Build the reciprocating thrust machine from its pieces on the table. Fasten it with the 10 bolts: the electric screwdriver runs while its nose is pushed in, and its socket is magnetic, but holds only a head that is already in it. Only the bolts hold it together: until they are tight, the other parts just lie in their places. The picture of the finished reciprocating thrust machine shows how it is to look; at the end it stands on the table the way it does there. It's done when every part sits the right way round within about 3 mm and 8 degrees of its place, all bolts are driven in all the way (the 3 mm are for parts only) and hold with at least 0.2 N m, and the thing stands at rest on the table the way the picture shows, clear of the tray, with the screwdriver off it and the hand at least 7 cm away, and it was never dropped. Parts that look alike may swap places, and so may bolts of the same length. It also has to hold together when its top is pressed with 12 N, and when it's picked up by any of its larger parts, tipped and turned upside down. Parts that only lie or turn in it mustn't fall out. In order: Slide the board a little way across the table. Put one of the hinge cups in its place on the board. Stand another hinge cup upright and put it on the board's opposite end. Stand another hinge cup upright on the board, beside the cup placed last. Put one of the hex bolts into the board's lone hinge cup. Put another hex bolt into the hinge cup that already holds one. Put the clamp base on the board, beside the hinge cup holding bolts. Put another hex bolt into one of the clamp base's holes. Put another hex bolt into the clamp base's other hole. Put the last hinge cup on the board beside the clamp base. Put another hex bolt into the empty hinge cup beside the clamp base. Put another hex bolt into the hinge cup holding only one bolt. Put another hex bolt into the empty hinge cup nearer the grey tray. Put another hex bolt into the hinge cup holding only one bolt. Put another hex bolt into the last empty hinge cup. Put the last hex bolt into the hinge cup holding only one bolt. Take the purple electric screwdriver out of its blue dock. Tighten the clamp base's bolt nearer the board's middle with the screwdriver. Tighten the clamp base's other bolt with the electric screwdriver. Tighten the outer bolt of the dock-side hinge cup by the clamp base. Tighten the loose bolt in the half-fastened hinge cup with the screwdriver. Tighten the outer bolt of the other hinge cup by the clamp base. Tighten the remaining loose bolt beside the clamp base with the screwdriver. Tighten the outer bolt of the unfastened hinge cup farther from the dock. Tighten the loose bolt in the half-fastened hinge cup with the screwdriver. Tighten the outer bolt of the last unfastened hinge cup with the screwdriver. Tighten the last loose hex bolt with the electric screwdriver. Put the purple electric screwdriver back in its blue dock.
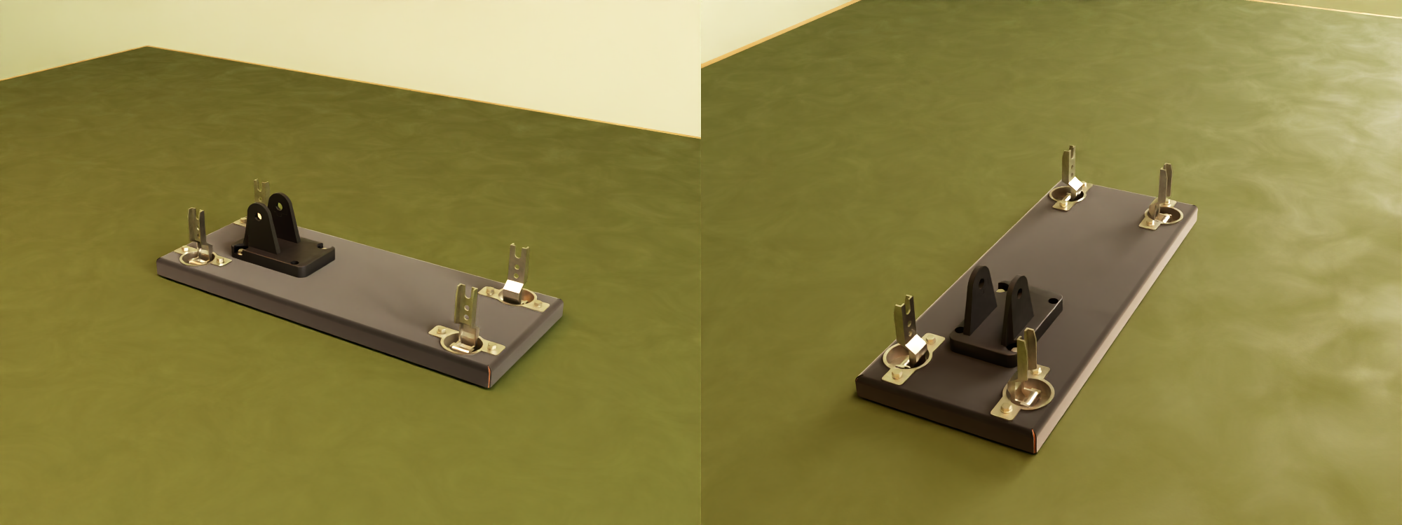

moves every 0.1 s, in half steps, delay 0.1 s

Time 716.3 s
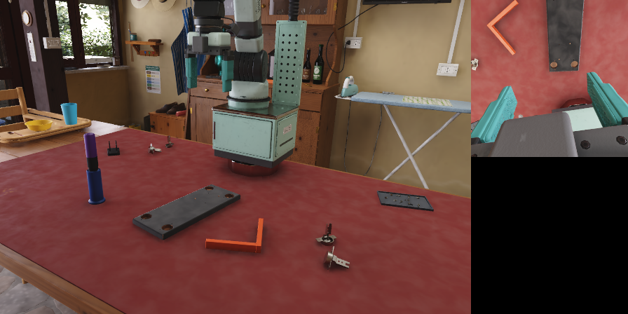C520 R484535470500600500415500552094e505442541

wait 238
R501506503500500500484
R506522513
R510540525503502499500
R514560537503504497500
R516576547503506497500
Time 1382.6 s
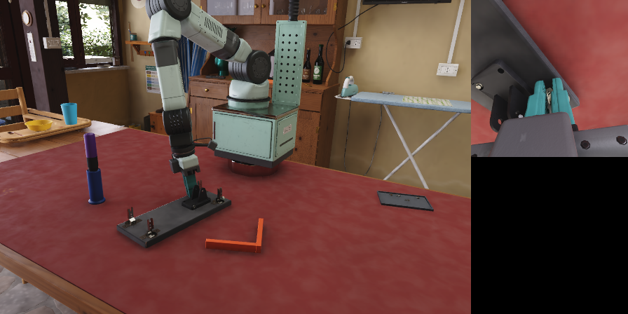C520 R470619493516599503458505591010e452484519

hold
hold
hold
hold
hold
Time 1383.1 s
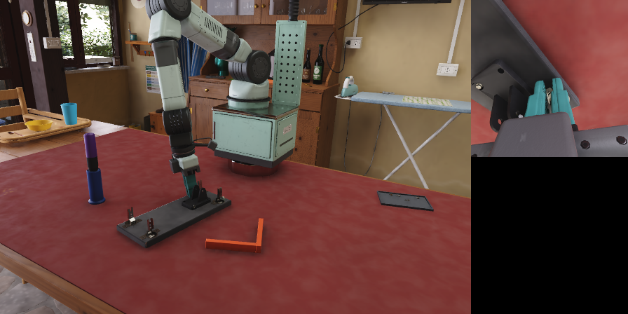C520 R470619493516599503458505591010e452484519

hold
hold
hold
hold
hold
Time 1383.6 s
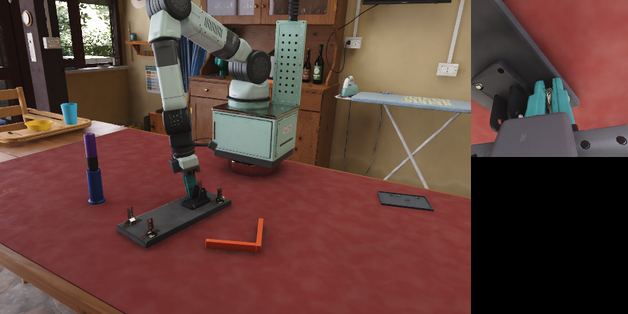C520 R470619493516599503458505591010e452484519

hold
hold
hold
R500492500
R497474501
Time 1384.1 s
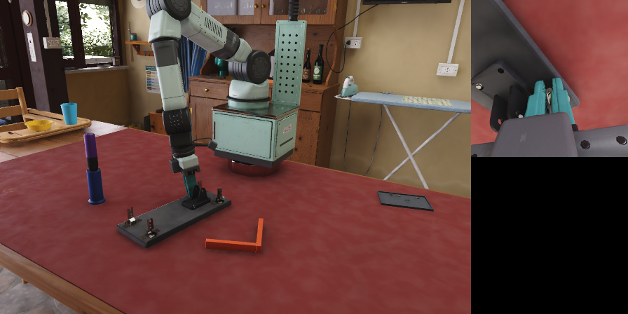C520 R470619493516599503458505591010e452484519

R497454501
R498438499
R511434500500496500500
R528440500497490501500
R552460503499482502500
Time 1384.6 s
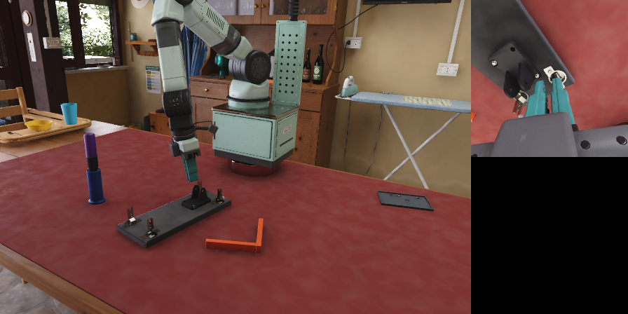C520 R471605493516599502456505590010e454475527

R580480503499472502500
R597498503499464502503
R604504501499462502500e568490445
R606506502499462502500
R602506502499462502500
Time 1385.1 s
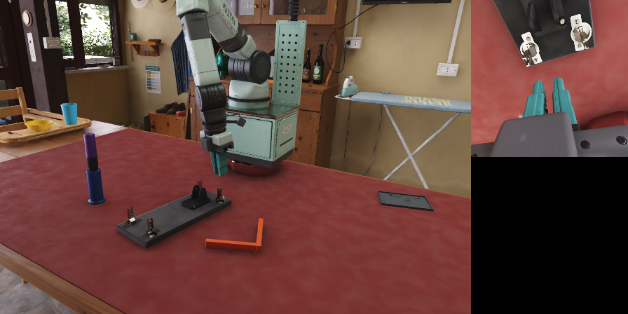C520 R493601494513599505433505574013e469468519

R606506502499462502500
R604504501497462501500
R604504503497462501500
R604508501499462502500
R603510501499464502500e588510471
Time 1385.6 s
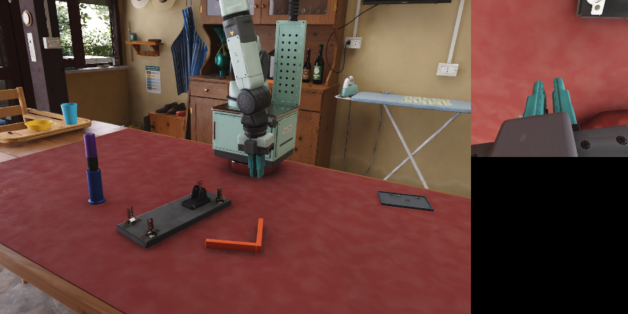C520 R524603495508599508410504542013e499467504

R605508499497462501500
R605504499497462501500
R603504501497462501500e570516486
R602506502497462501500
R603506501497462501500
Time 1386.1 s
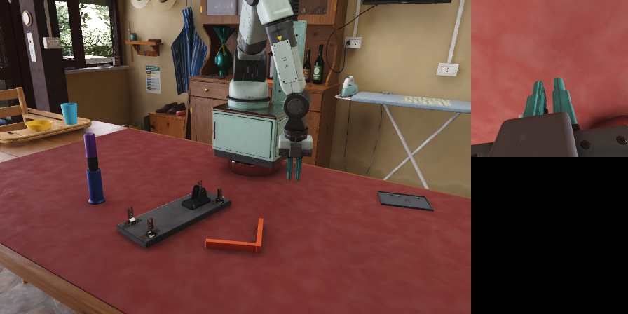C520 R549605495504600508401503512013e517470500

R603506501498464499500
R603506501496464499500
R604506501496462499500
R607508500496462499500e554538488
R603508501497462501500
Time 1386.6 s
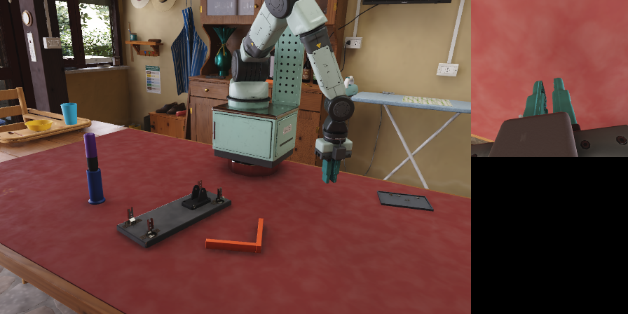C520 R579607495501600506404503474013e536479497

R605506499497462501500
R605506499496462499500
R607506500497462497500
R606506502496462499500
R604504501496462499500e557552502
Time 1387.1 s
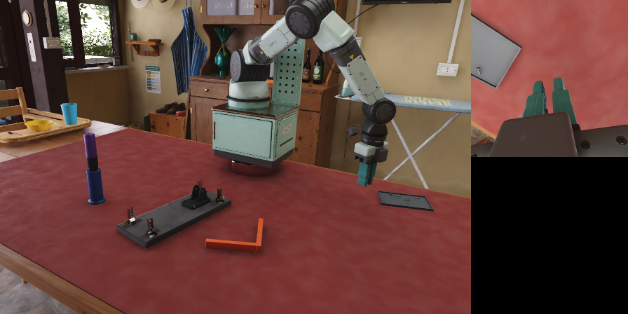C520 R604608495500600504417502445013e548488495

R603504501496462499500
R601506498496464499500
R598506501496466499500
R592506501498468499500
R577510500498472499500
